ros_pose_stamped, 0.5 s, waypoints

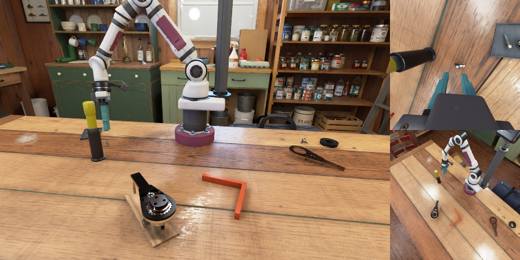R 110 -334 75, 22 9 -97, -91 -34 -24, 27. Camera 861 99 395, -92 -10 -38, -12 99 1
pose: {position: {x: 0.1102, y: -0.3343, z: 0.0753}, orientation: {x: -0.816, y: 0.566, z: -0.066, w: 0.099}}
gripper: {position: 0.0274}

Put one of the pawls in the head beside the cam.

pose: {position: {x: 0.1091, y: -0.3363, z: 0.0475}, orientation: {x: -0.809, y: 0.575, z: -0.073, w: 0.099}}
